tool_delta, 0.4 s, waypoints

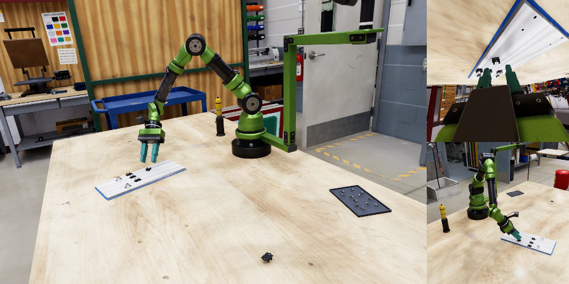R -289 424 1056, -13 77 -62, 98 0 -21, 34. Camera 473, -3 33 94, 100 8 0

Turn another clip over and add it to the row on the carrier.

R501499505501561501500
